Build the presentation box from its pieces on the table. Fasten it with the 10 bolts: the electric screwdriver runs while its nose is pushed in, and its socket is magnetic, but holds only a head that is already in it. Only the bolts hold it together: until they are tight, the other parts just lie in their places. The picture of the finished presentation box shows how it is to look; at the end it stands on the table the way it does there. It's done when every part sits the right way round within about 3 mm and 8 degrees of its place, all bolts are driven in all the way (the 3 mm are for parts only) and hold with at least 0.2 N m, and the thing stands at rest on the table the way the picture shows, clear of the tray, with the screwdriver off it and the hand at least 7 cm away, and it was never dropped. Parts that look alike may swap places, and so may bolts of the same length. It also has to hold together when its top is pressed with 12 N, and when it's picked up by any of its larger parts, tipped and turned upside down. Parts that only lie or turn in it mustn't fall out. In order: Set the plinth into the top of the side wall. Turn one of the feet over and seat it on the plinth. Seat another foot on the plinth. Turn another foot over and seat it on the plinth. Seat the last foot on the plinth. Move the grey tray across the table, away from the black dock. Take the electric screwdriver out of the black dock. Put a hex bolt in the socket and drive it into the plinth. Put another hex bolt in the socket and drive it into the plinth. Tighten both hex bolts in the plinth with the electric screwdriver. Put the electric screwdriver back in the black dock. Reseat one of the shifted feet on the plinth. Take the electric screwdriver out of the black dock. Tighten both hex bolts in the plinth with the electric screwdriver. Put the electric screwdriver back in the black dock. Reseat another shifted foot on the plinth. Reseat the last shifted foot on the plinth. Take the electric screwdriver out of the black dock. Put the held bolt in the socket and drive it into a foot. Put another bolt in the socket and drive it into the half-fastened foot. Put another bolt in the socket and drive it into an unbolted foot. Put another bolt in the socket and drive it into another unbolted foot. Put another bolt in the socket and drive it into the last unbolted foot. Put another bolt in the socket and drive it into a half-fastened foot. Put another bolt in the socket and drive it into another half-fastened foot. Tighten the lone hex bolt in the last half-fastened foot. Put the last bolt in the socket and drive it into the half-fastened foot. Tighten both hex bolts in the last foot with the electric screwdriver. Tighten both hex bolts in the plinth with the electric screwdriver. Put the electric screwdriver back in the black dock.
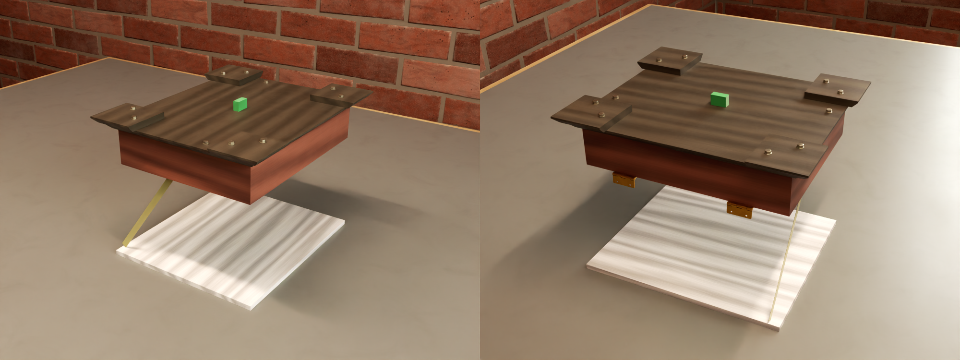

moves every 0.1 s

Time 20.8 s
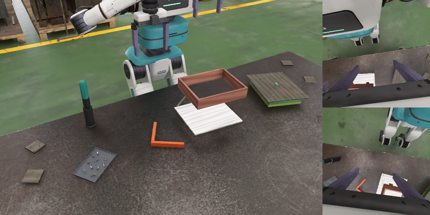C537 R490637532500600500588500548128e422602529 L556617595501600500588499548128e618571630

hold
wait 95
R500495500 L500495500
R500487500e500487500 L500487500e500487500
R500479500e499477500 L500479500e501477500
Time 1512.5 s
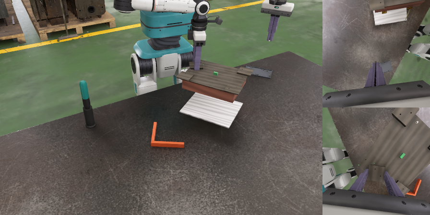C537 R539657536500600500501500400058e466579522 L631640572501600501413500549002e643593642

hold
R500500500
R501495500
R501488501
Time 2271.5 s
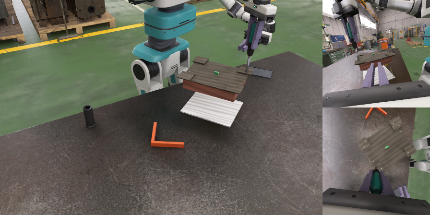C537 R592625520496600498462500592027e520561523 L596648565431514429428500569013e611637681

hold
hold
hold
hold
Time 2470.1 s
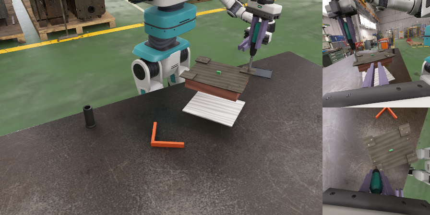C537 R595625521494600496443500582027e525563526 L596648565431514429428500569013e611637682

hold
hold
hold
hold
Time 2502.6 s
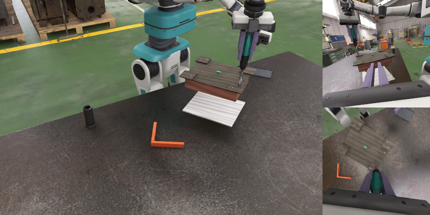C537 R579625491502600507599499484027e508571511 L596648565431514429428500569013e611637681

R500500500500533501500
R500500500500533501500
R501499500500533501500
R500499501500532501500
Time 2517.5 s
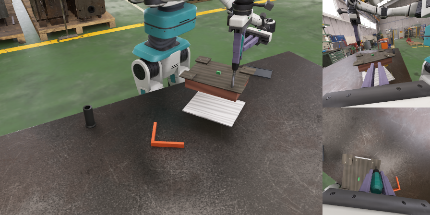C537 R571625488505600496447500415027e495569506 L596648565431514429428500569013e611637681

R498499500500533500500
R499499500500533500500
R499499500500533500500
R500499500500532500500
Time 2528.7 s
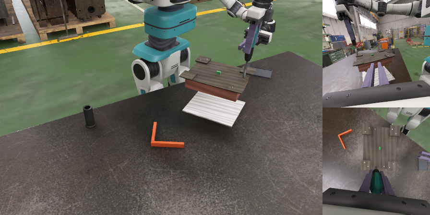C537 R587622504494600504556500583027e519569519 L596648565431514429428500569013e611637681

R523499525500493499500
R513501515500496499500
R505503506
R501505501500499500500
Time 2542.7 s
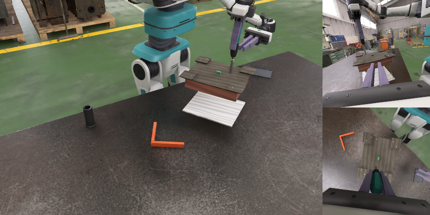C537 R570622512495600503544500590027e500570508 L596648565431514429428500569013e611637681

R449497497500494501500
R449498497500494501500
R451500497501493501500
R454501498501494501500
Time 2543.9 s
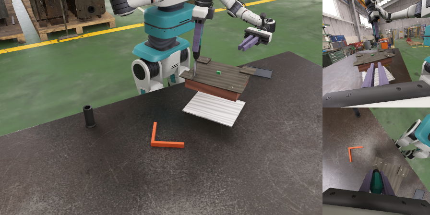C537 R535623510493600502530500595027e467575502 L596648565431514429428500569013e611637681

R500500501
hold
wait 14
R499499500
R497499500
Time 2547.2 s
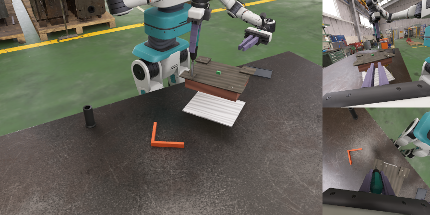C537 R532624511494600503540500592027e463575503 L596648565431514429428500569013e611637682

R500501501500531500500
R499501501500532500500
R499501500500533500500
R499501500500533500500
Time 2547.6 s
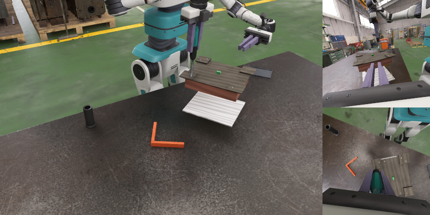C537 R532624511496600505579500561027e462575503 L596648565431514429428500569013e611637682

R499501500500533500500e493497501
R499501500500532500500
R499501499500532500500
R500502499500533500500
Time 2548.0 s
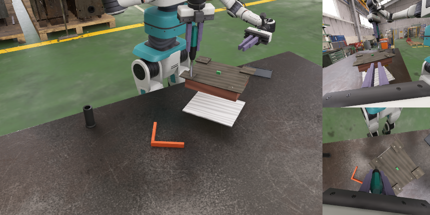C537 R532624510499600507599500516027e459574503 L596648565431514429428500569013e611637681

R501502500500533500500
R501501500500533500500
R500501501500533500500
R500501501501533500500e493497502
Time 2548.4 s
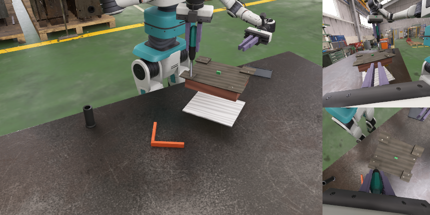C537 R532625510502600506594500465027e457574503 L596648565431514429428500569013e611637681

R500501500501532500500
R500501500500532500500
R500501500500533500500
R500501500500533500500
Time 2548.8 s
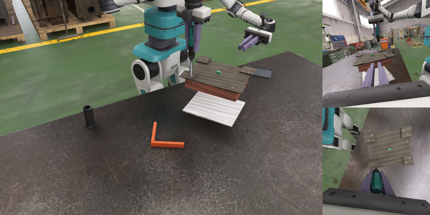C537 R532624510505600504565500424027e455573504 L596648565431514429428500569013e611637682

R500501500500533499500
R500501501500533499500
R501501501501532500500e498496501
R502501501501532500500
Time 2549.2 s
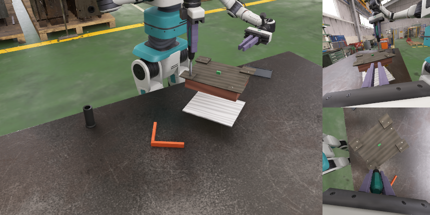C537 R531624510507600501521500402027e454573505 L596647565431514429428500569013e611637682

R502502501500533500500
R501501501500533500500
R500501501500532500500
R500501500500532500500
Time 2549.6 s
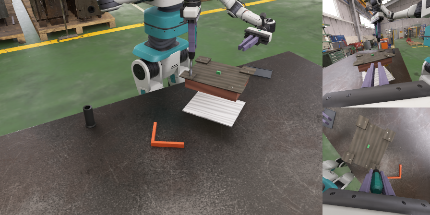C537 R532624511507600497471499404027e454572505 L596648565431514429428500569013e611637682

R499501500500533500500
R499501500500533500500e501495500
R499501499500533500500
R500501499500533500500
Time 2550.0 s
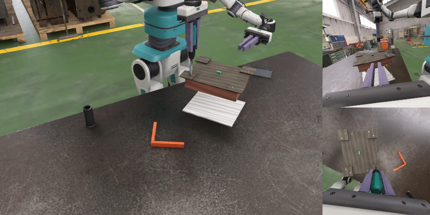C537 R531624511505600495428500431027e455570505 L596648565431514429428500569013e611637681

R501501499500533500500
R502501499500532501500
R502501499500532500500
R501501500500533500500e504495500
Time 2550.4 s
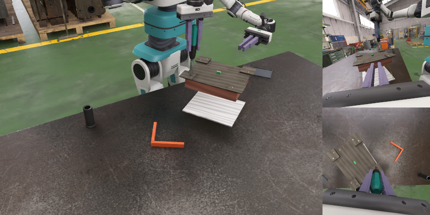C537 R532624511502600493403500474027e458569504 L596648565431514429428500569013e611637681

R500501500500533500500
R499501500500533500500
R499501499500533500500
R499501499500533500500
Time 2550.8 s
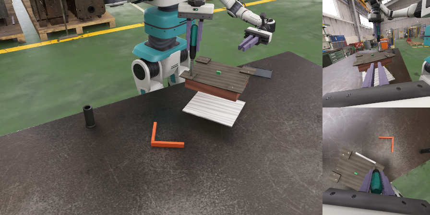C537 R532624511498600493403500525027e459568504 L596648565431514429428500569013e611637681

R499501500500533500500
R500502500500532500500e504495501
R501502500501523500500
R501501500501510500500
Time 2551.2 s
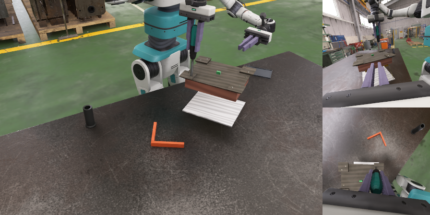C537 R532625511496600494420500560027e461566504 L596648565431514429428500569013e611637682

hold
R500502500500500500500
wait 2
R500501500
R500500500
R500499500
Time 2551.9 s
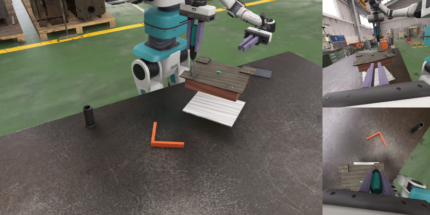C537 R532624511496600494421500561027e461566504 L596648565431514429428500569013e611637682

R500498500501497500500
R500496500501493500500
R500496500501481501500
R500498500501468502500
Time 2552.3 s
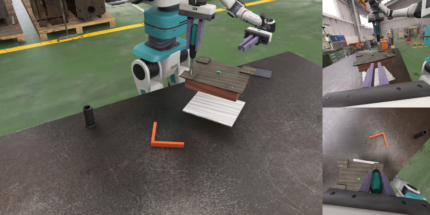C537 R531624511495600495410498543027e461566504 L596648565431514429428500569013e611637681

R500499500502459502500
R500499500503455502500
R500499500503454502500e501500499
R501498500503453502500
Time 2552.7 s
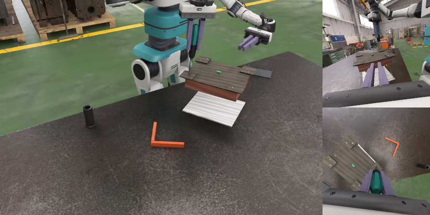C537 R531623511495600496403494476027e461568504 L596647565431514429428500569013e611637682

R500499500503452502500
R499500500503452502500
R500499500503453502500
R501498500503453502500e502500500
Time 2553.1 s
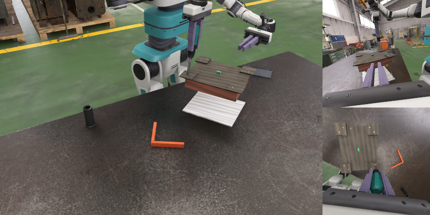C537 R532623510494600497444494417027e462569503 L596648565431514429428500569013e611637681

R501499500503453501500
R500499500503453501500
R499499500503452502500
R500499500503452502500
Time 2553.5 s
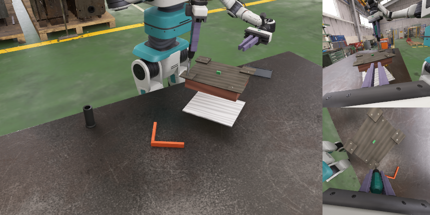C537 R532623510494600497514498401027e463570503 L596648565431514429428500569013e611637682

R501499501504453501500e501500499
R500499501504453501500
R500499500503452501500
R500500500503452501500
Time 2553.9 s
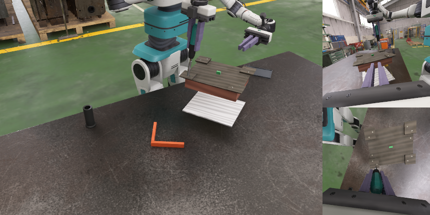C537 R532623510494600498577504436027e463571503 L596648565431514429428500569013e611637681

R500500500504453501500
R500499500504453501500e500501500
R500499501503453501500
R500499501503452500500
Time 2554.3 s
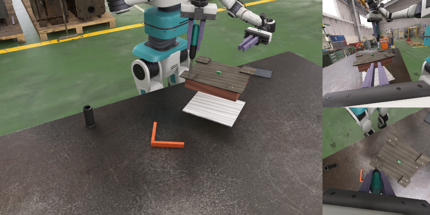C537 R532623511494600499600506503027e464573503 L596648565431514429428500569013e611637682

R500499500504452500500
R499500500504453501500e501501499
R500500500503453501500
R501499500503452500500
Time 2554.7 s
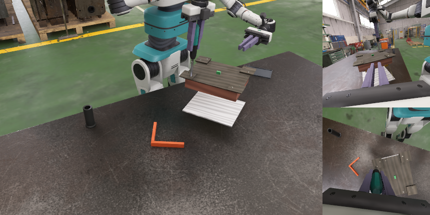C537 R532624511493600500572505569027e464574502 L596648565431514429428500569013e611636681

R500499500504453500500
R500499500504457500500
R500500500503468500500
R500499500501480499500e498498500
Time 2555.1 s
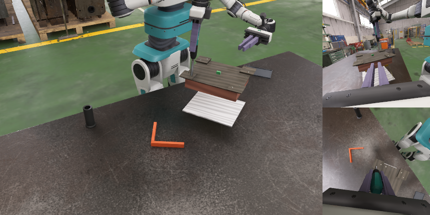C537 R532624511493600501524500597027e465576502 L596648565431514429428500569013e611637681

R500500500500490499500
R499500500500497500500
hold
R500499500
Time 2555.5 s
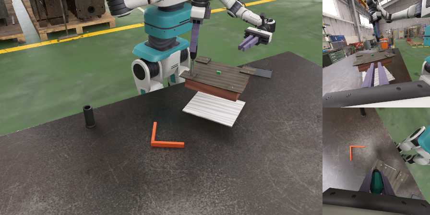C537 R532624511493600501519500598027e464575502 L596648565431514429428500569013e611637681

hold
R500499501
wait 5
R500500500
R501501499
R501501499500505500500
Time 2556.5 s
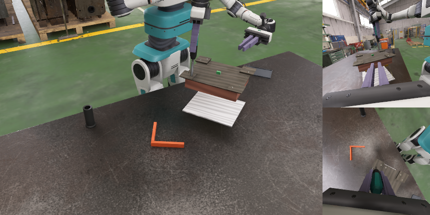C537 R532624511493600501519500598027e464576502 L596648565431514429428500569013e611637681

R501501501500518500500
R501501502500529500500
R500501501500532500500
R499501501501532499500
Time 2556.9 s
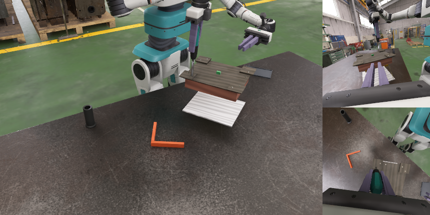C537 R532624511494600503553501585027e464576502 L596648565431514429428500569013e611637681

R499501500501533499500
R499501500500533500500e494497501
R499501500500533501500
R500501500500533500500
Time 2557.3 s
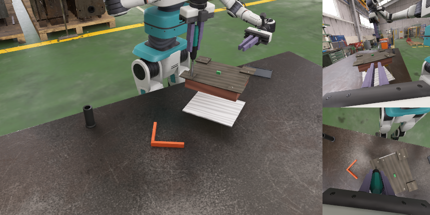C537 R532624511497600506588500548027e461575503 L596648565431514429428500569013e611637681

R500501499501532500500
R500501499501532500500
R500501500500533500500
R500501501500533501500
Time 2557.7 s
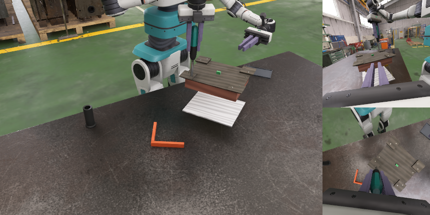C537 R532624511501600506600499500027e459575503 L596648565431514429428500569013e611637681

R499501501501533501500e494497501
R499501501500533500500
R499501501500532500500
R499501500500532500500
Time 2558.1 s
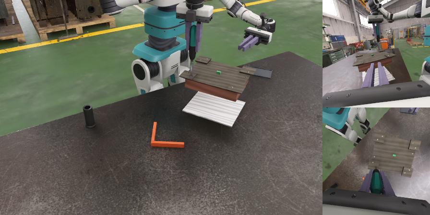C537 R532624511504600505587500451027e457574504 L596648565431514429428500569013e611637681

R499501500500533500500
R500501500500533500500
R500501499501533500500
R501501500501533500500e497496501
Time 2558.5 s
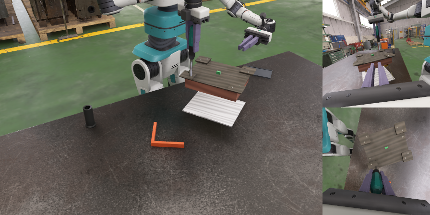C537 R532624511506600503552500415027e455575504 L596648565431514429428500569013e611637681

R501501500500532500500
R501502501500532500500
R500502501500533500500
R500501501500533500500
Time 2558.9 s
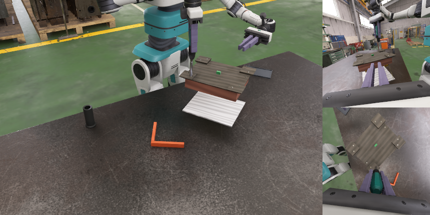C537 R532625511507600500505499400027e454573504 L596648565431514429428500569013e611637681

R499501500501533500500
R498501500501532500500
R499502500500532501500e501496500
R500502499500533501500
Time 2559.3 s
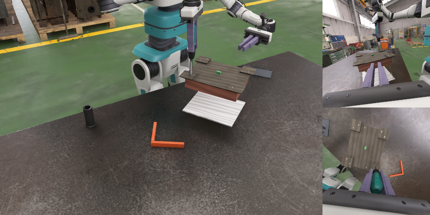C537 R532625511507600496456500410027e454572504 L596648565431514429428500569013e611637681

R500501499500533501500
R500501499500533500500
R500501500500533500500
R500501500500532500500
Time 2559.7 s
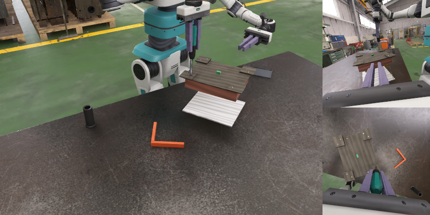C537 R532624511504600494418500443027e456571504 L596648565431514429428500569013e611637681

R500501501501532500500e505494500
R500501501501533500500
R500501501501533500500
R500501501500533500500
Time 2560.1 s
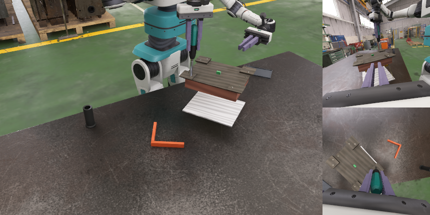C537 R532624511501600493401500490027e458569504 L596648565431514429428500569013e611637681

R499501500500533501500
R499501499501533500500
R500501499501533500500
R501501499500527500500e504495500
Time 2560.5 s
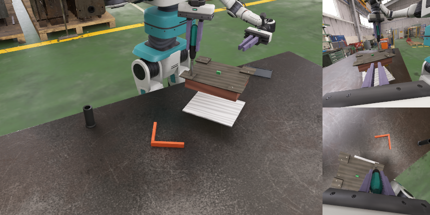C537 R532624511498600494408500540027e460569504 L596648565431514429428500569013e611637681

R501501500500514500500
R500501500500504500500
hold
hold
